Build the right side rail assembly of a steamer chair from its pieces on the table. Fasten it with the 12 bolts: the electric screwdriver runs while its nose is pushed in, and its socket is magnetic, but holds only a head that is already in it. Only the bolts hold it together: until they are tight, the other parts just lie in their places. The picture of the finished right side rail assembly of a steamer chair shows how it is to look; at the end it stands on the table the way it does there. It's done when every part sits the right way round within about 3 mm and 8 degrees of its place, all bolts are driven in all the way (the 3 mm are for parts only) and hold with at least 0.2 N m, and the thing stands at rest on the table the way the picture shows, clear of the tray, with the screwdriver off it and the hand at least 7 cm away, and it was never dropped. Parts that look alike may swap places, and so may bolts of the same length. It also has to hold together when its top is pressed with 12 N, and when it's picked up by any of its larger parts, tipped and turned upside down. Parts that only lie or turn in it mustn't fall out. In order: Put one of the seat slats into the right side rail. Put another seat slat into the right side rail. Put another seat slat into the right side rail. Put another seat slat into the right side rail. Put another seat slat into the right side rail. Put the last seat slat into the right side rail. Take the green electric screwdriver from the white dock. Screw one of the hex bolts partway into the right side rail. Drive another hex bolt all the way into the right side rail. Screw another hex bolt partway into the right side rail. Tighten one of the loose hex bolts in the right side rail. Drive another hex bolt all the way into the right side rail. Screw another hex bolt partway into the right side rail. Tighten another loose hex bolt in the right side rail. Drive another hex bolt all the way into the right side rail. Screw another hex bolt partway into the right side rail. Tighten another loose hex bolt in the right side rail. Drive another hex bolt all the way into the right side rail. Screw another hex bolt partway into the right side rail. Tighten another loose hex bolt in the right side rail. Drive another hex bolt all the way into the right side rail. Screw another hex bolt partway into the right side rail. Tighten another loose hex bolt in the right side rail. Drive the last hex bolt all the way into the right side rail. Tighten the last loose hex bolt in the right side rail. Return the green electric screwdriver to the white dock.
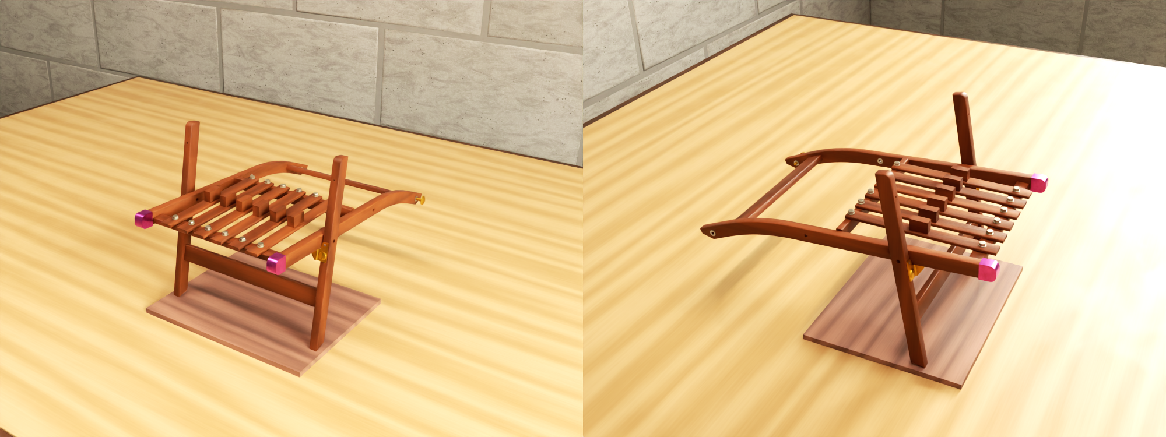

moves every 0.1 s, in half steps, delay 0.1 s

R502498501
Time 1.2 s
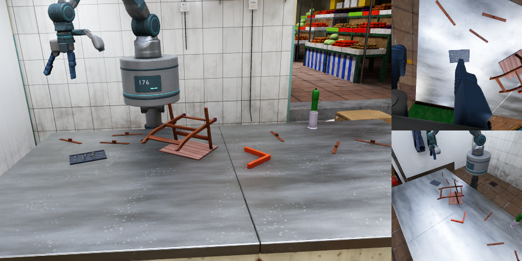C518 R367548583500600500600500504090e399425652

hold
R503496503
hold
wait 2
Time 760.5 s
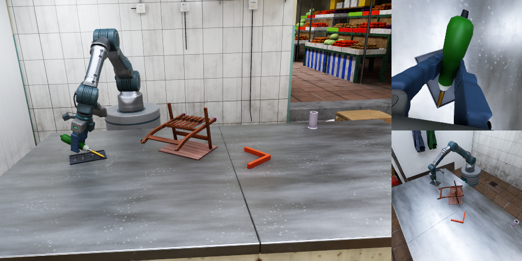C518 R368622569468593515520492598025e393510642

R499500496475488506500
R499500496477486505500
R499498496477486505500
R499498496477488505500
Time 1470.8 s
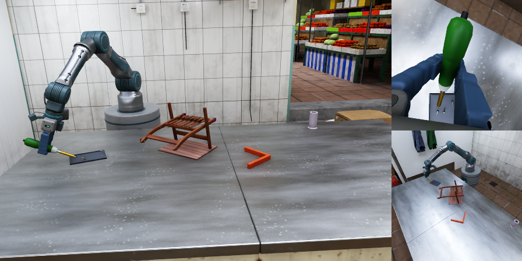C518 R338618553464593493483501599025e379514641

R520498508500498500500
R527500508
R527502508500498502500
R520506506
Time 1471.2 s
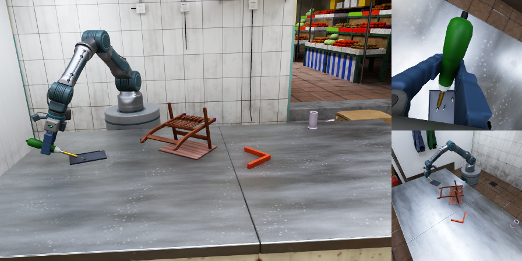C518 R342619554464593493482501598025e382513641

R513510503498498500500
R509508502
R505506503
hold
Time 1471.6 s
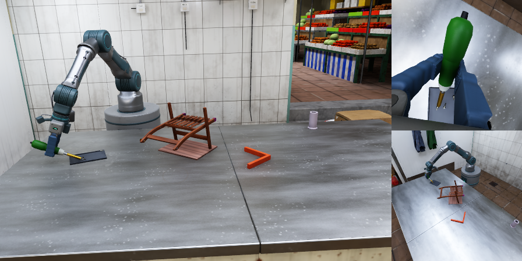C518 R344622555464593492481501598025e382513641

hold
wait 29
R502496501
R504496501
R506496501
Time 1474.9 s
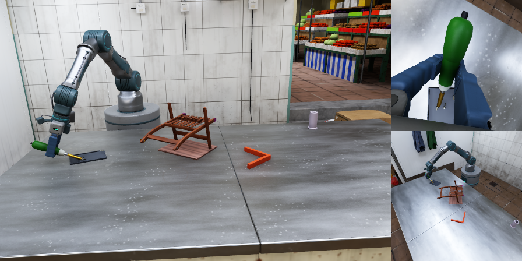C518 R344622555464593492481501598025e382513641

R506496501500500502500
R505496503
R505496503
R505496503
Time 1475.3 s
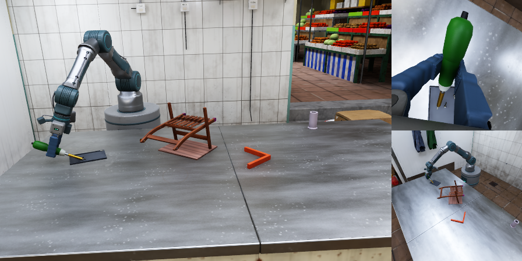C518 R345622555464593492481501598025e383513641

hold
R504496501
R504496501
R506496501
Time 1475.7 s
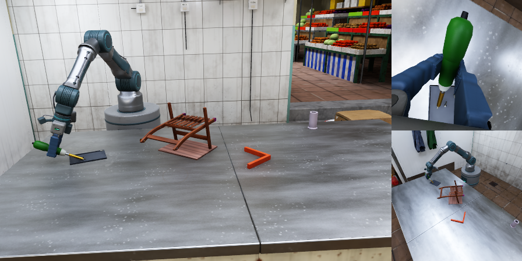C518 R346622555464593492481501598025e383513641

hold
R507496503
R511496504
R515496503
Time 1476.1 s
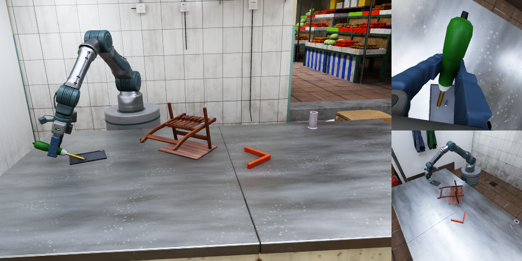C518 R347622555464593492481501598025e383513641

R515496503
R514498505
R515498505
R515498505
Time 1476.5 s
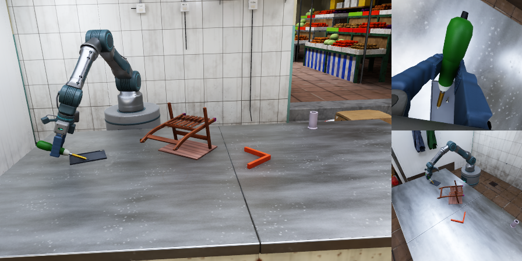C518 R350622555464593492481501598025e385512641

R515496505
R514496505
R514496505
R514496505
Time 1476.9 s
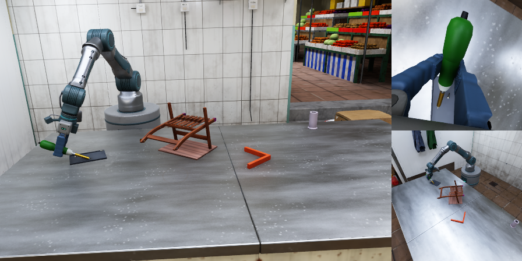C518 R352622555464593492481501598025e387512641

R515496505
R515496505
R515496505
R513496503
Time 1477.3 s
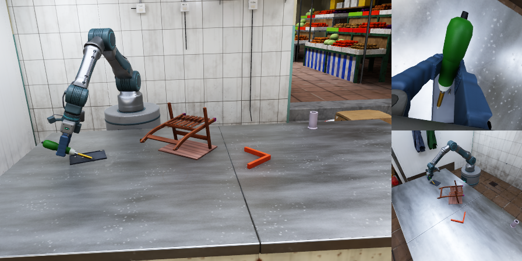C518 R355622556464593492481501598025e388511642

R513496503
R514496505
R514496505
R509496504
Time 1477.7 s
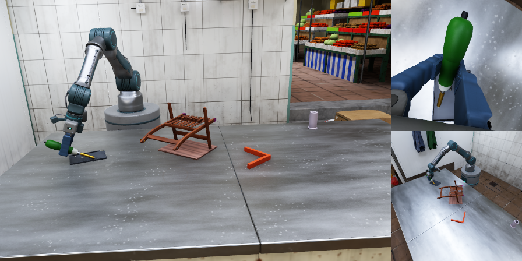C518 R358622557464593492481501598025e389511642

hold
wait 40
R502496501
R507498503
R513498503
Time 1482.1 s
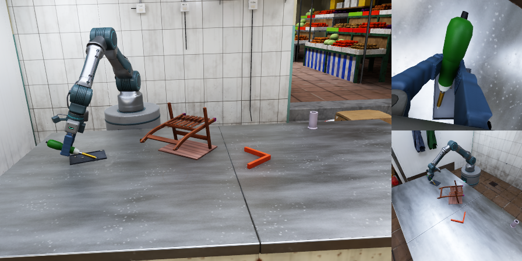C518 R359622557464593492481501598025e390510642

R515498505
R515498505
R515498505
R515496505
